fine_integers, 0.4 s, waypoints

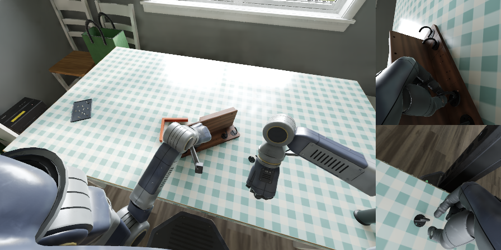R 308 -183 86, 20 -17 -96, -97 9 -22, 8, tips 15 30 124, 15 63 126, 7 44 74, -10 40 66, -21 39 59. L 435 73 57, 23 30 -92, -69 72 6, 0, tips 15 -41 125, 17 -53 125, 6 -44 71, -10 -41 64, -22 -39 57. Base. Head 15 53. Camera 104 18 624, 58 16 -80, 26 -97 0
30765,-18344,8567,-20568,22948,-4114,823,1455,3034,12435,1510,6313,12580,654,4400,7447,-1032,4014,6610,-2096,3910,5941,43457,7300,5713,-10159,25992,2867,0,1496,-4094,12453,1650,-5269,12502,611,-4366,7143,-1025,-4051,6376,-2151,-3920,5743,0,0,0,2628,9264

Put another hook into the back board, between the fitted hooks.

30001,-19590,5261,-23271,19689,-3945,809,1469,3029,12433,1481,6350,12580,650,4389,7391,-1035,4012,6606,-2111,3912,5918,43460,7363,5708,-10159,25994,2854,0,1501,-4190,12380,1614,-5205,12468,606,-4358,7228,-1027,-4035,6356,-2144,-3921,5733,24,32,1,2622,9264
